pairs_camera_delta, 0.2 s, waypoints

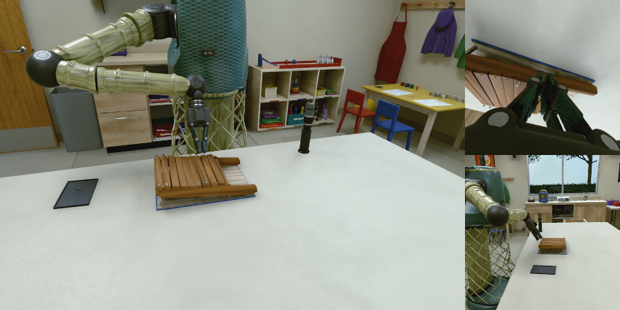R -114 -23 1027, 11 99 -5, 96 -9 27, 6. Base. Camera 517, 2 -89 -45

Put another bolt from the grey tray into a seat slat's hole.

position x=+1 y=+1 z=+1 rotation rx=+0.1 ry=+0.0 rz=+0.1 grip=-6 | base forward=+0 left=+0 turn_left=+0.0
